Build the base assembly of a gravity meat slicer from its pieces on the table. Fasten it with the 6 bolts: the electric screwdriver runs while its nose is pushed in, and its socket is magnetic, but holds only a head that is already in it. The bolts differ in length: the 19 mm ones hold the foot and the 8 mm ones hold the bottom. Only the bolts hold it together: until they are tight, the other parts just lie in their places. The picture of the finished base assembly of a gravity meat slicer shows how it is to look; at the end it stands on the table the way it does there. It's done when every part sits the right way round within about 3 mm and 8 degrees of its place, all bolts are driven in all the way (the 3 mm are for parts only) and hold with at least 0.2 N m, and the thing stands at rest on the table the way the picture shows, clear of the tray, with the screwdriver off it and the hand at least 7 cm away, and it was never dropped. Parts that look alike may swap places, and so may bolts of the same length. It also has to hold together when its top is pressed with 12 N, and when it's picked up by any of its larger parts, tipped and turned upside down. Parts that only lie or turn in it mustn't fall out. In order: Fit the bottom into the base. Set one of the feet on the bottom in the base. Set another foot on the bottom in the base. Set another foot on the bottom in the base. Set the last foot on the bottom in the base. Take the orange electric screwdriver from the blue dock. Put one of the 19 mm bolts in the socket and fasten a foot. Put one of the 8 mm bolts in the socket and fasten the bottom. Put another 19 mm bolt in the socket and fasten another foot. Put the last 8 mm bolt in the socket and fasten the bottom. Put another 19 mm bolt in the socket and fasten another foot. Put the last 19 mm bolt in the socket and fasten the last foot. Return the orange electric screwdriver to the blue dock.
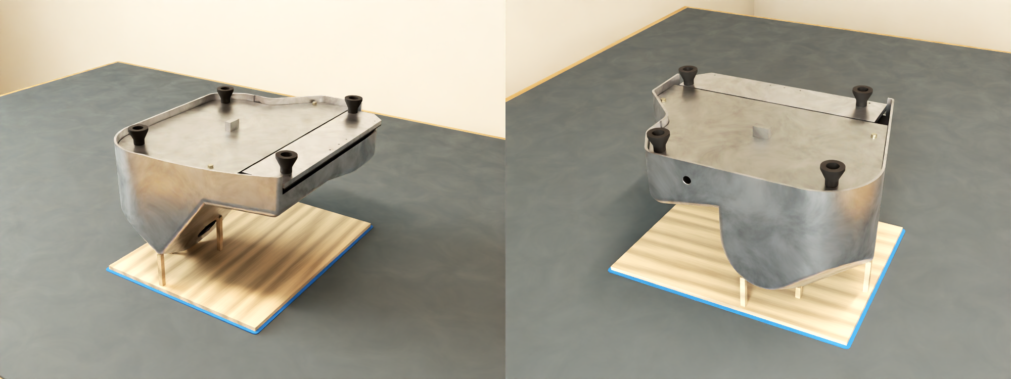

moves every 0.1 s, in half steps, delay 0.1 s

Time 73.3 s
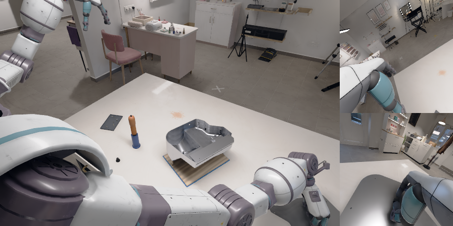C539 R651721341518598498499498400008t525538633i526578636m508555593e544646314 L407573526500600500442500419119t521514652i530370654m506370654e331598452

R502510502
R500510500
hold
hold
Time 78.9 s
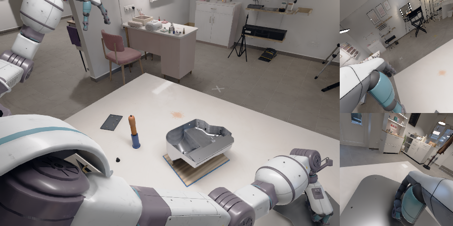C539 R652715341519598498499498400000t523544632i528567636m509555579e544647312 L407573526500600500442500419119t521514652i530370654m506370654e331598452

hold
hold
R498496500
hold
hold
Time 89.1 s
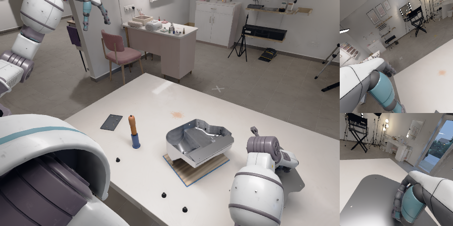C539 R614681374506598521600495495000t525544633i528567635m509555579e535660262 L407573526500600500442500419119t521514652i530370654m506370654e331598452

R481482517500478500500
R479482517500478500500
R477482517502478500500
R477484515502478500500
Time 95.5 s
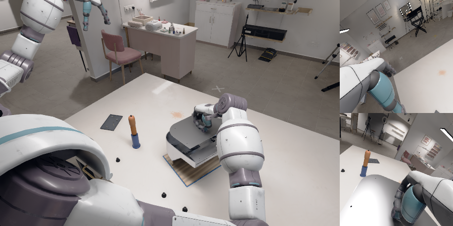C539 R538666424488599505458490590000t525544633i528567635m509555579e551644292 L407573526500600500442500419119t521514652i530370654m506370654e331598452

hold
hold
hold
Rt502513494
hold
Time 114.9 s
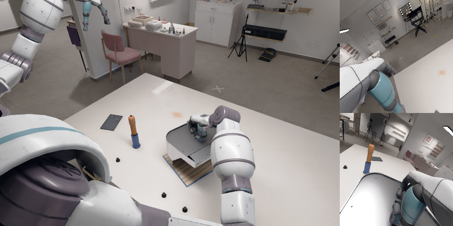C539 R534682425484599503456490589012t525534632i526578635m509554593e546650292 L407573526500600500442500419119t521514652i530370654m506370654e331598452

Rt499500501
hold
Rt499501500
Rt499501500
R500502500
hold
Rt500500501
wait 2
R500500500t500500501
R500496500
R500488500
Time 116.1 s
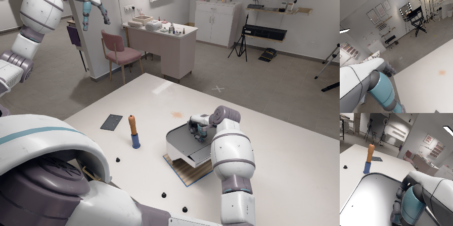C539 R534682425484599503456490589010t524536633i526578635m509554593e546650291 L407573526500600500442500419119t521514652i530370654m506370654e331598452

R500476500t500501500
R500460500
R500446500t500502499
R500436502t500502499
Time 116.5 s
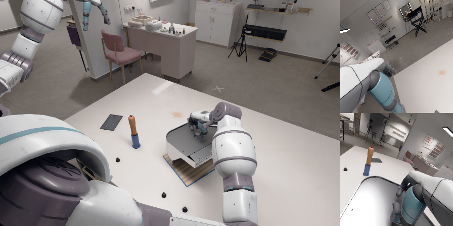C539 R534675425484599503456490589009t524536634i526578635m509554593e547649292 L407573526500600500442500419119t521514652i530370654m506370654e331598452

R500436500
R502446500
R502460498t500501500
R500476500
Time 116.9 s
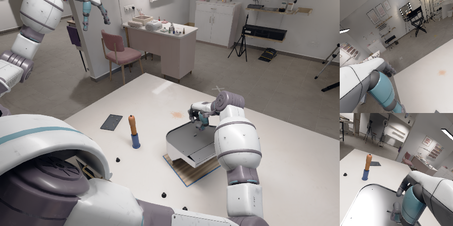C539 R534663425484599504456490589008t524538633i526578635m509554593e551645294 L407573526500600500442500419119t521514652i530370654m506370654e331598452

hold
R500498500
hold
hold
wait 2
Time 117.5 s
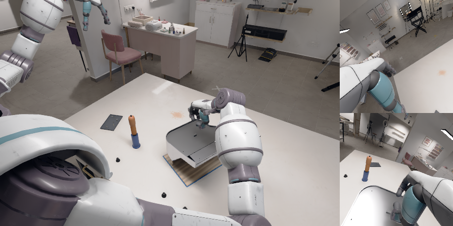C539 R534661424484599503456490589007t524539633i526578635m509554593e551643294 L407573526500600500442500419119t521514652i530370654m506370654e331598452

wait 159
Rt500498503i499503504
Rt500487513i496517515
Rt500472520i495536519
Rt500456516i497542512
Rt500464506i499532501
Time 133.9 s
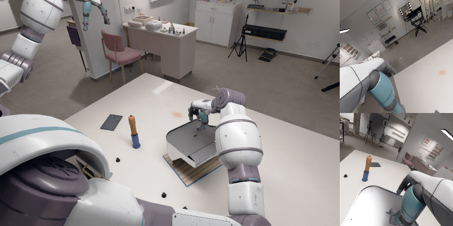C539 R534661424484599503456490589041t524518651i521606654m509554593e551643294 L407573526500600500442500419119t521514652i530370654m506370654e331598452

Rt498476499
Rt497490498
hold
hold
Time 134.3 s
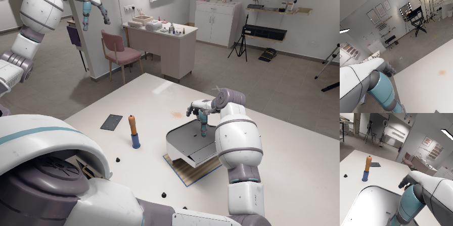C539 R534661424484599503456490589084t522487652i521629652m509554593e551643294 L407573526500600500442500419119t521514652i530370654m506370654e331598452

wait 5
Li498500500m500510500
Li496500500m500537493
Li493500499m501564468
Li494500499m502560450
Lm503535449
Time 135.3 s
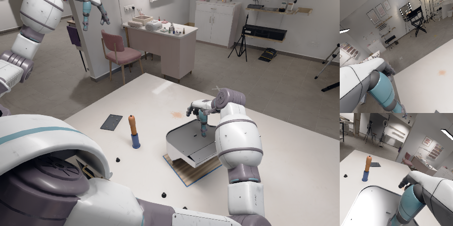C539 R534661424484599503456490589085t521486652i521629652m509554593e551643294 L407573526500600500442500419110t521514652i527371653m506396651e331598452

hold
hold
Lm500501496
hold
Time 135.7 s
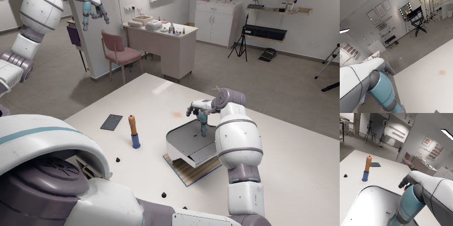C539 R534661424484599503456490589085t521486652i521629652m509554593e551643294 L407573526500600500442500419085t521514652i522371653m508445594e331598452

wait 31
R500500498t500502501i500490502
R497498490t500506501i500486502
R491498479t500509501i500485501
R486498467498500498500t500511501i500488501
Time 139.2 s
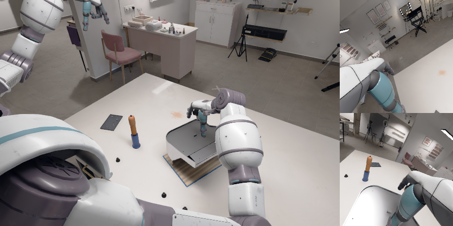C539 R533660423484599503456490589076t521489653i521618654m509554593e551643293 L407573526500600500442500419085t521514652i522371653m508446593e331598452

R477500455t500511500i500489500
R469506446498502496500i500489500
R458514438498504496500t500504499i500489500
R450520431498506496500t500505500i500490500
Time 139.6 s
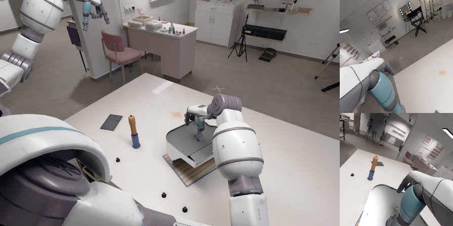C539 R528661413487599502457492590056t521502653i521603654m509554593e552644285 L407573526500600500442500419085t521514652i522371653m508446593e331598452

R442526429498508496500t500508500i501489500
R436534432498508496500t500510500i501489500
R436542434498510496500t500511500i501489500
R438550438498514494500t500511500i500496500
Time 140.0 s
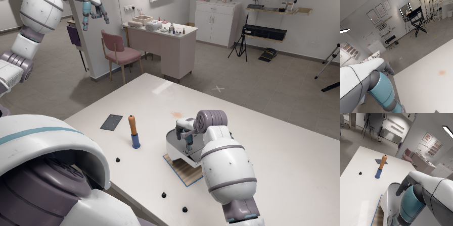C539 R515668398490600502462495592040t521511653i522590655m509554593e550645269 L407573526500600500442500419085t521514652i522371653m508446593e331598452

R444556439498516494500t500511500i500496500
R448562439498520496500t500511500i500496500
R454568441498522496500t500511500
R460574442498526494500t500507500i500499500
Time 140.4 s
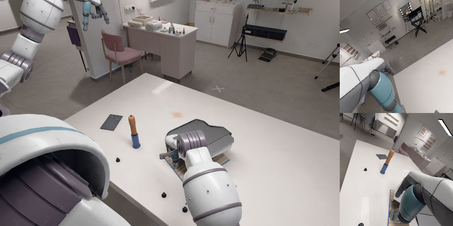C539 R504680384494600501475497597024t521525653i523584655m509554593e544648253 L407573526500600500442500419085t521514652i522371653m508446593e331598452

R469576446498526494500t501504499i501494499m500500499
R473578450498524496500t501512497i502486497m500500496e436530436
R477576457498522496500t502519495i504479494
R482570467500518494500i502485495m500500496
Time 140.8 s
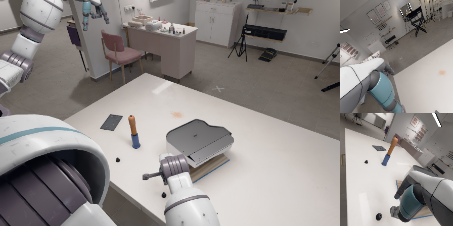C539 R497697373497600501494499600008t522536652i524573653m509554590e532654239 L407573526500600500442500419085t521514652i522371653m508446593e331598452

R489558477500514496500t499494502i498513503m500500503
R493548482498510498500t498488504m500500504
R497536490500506498500m500500503
R500524496500502498500m500500501
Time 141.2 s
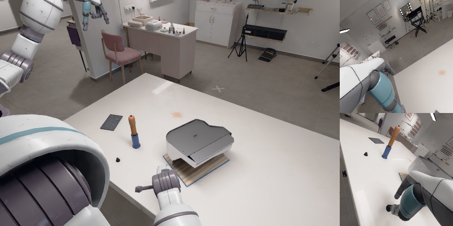C539 R495708368499600500503500600011t522536653i523580654m509554592e522658231 L407573526500600500442500419085t521514652i522371653m508446593e331598452

R500516498
hold
hold
hold
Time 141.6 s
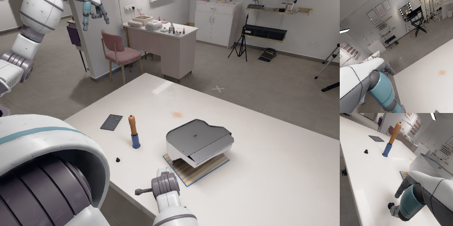C539 R495711368500600500504500600014t521533653i523582655m509554592e520659230 L407573526500600500442500419085t521514652i522371653m508446593e331598452

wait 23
R500506500
R500512500
R502520498
R502524498
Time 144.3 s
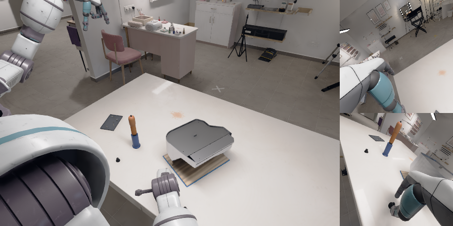C539 R495712368500600500503500600014t521533653i523582655m509554592e520659230 L407573526500600500442500419085t521514652i522371653m508446593e331598452

R502520498
R500512498
R500506500500502500500
R500504500
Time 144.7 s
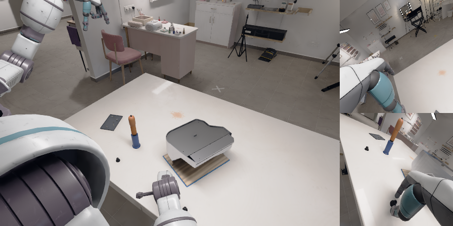C539 R495717367500600500504500600014t521533653i523582655m509554592e519659229 L407573526500600500442500419085t521514652i522371653m508446593e331598452

hold
Rt500503500i500499500
Rt500506500i500496500
hold
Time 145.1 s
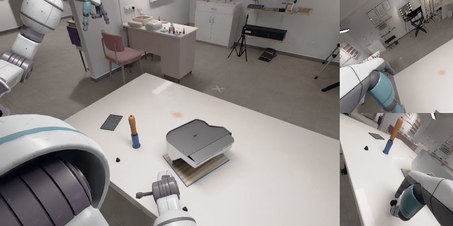C539 R495717368500600500504500600013t521535653i523582655m509554592e519660229 L407573526500600500442500419085t521514652i522371653m508446593e331598452

Rt500505500i500496500
Rt500504500i500496500
Rt500504500i501496500
Rt500504500i501495500
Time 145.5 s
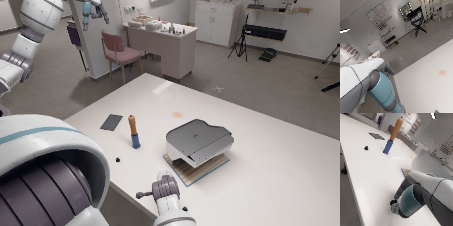C539 R495717367500600500504500600004t521541653i524576655m509554592e519660229 L407573526500600500442500419085t521514652i522371653m508446593e331598452

Rt500505500i501496500
Rt500500499i500498500
Rt500503499i500497499
Rt500506498i500495498m500500496
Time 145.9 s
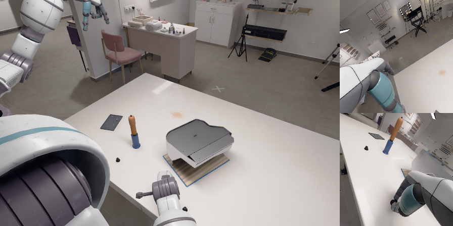C539 R495717367500600500504500600001t521543653i524574655m509554592e519660229 L407573526500600500442500419085t521514652i522371653m508446593e331598452

hold
Rm500500496
Ri501495499m500500496
Rt501505499m500500496
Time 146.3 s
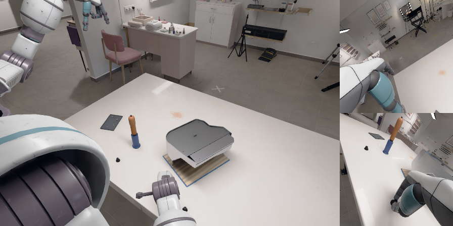C539 R495717367500600500504500600000t521544653i524573655m509554588e519660229 L407573526500600500442500419085t521514652i522371653m508446593e331598452

Rm500500496
Rm500500496
hold
Rm500501497
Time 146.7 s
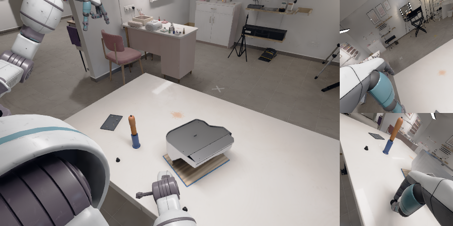C539 R495717368500600500504500600000t521544653i524573655m509554583e519660229 L407573526500600500442500419085t521514652i522371653m508446593e331598452

hold
hold
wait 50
R500498500 L504502496t500497501i499511502
R500492500 L509504491500502496500t500493501i499514502
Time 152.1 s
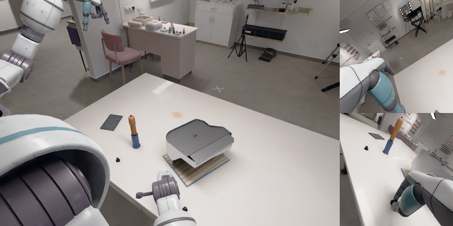C539 R495717367500600500504500600000t522544653i524573655m509555581e519660229 L407573526500600500442500419085t521514652i522371653m508446593e331598452

R500484502 L515508483500502494500t500490501i500515501
R500476504500500502500 L522512473500502492500t500490500i500512500
R500464508500502508500 L532518464499504488500t500490500i500511500
R501452512501504514500 L541524455499506484500t500490500i500510500
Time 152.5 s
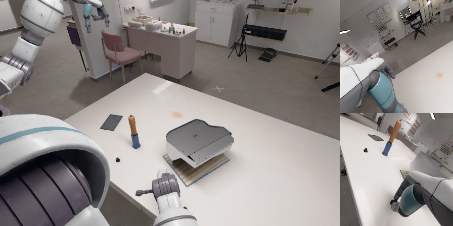C539 R495713368499600500505500600000t522544653i524573655m509555581e520659230 L411575521505600500441503420064t522502653i521390654m508446593e331601451

R499442522501508520500 L549528447497508482500t500489500i500510500
R500434532502512528500 L554530441497508478500t500489500i500511500
R500428538502514536500 L556532436497508476500t500489500i501511500
R501422546503516542500 L556534434497508476500t500489500i501511500
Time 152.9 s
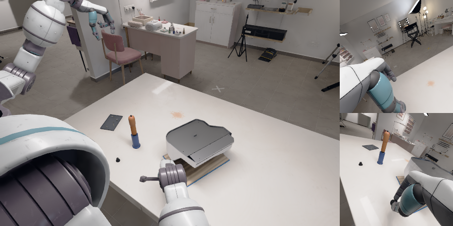C539 R494700373482598502512500599000t522544653i524573655m509555581e523659233 L423581509520598498437511423044t522489653i521403654m508446593e330611447

R499420550503516546500 L558534434495510476500t500489500i500504500
R499420552505518548500 L560534436494510474500t500490500i500504500
R501420554505518550500 L560536434492510472500t500490500i500503500
R503424554503518550500 L558536434490510471500t500499500i500504500
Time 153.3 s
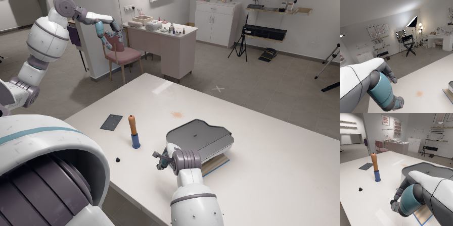C539 R493682385450586509524503597000t522544653i524573655m509555581e525661242 L437588495537593494435521427027t522476653i522411654m508446593e331625441

R503426554501516550500 L556536434490510471500t501492499i502513498m500500497e529586452
R505428554501516550500 L556538432488510469500t501483496i503521495m500501496
R507428556501516552500 L556538432486510467500t501478495i503522494m500500496
R510430558501514552500 L556538430486510467500t499503501i498490502m500500503
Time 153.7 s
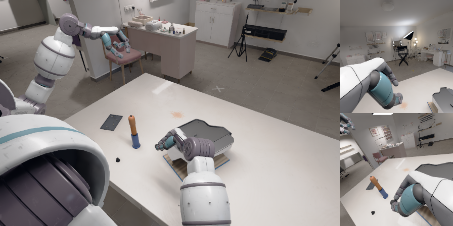C539 R492666395427566516532512594000t522544653i524573655m509555581e524665252 L448594482554583485436529429012t522467652i524424653m508446590e337643431

R512428559501514550500 L556536430486510467500m500500503
R512430559499514550500 L556538430484508465500m500500503e547590415
R510432562497514552500 L554538431484508465500m500499501
R508436562497512552500 L552538433484508467500
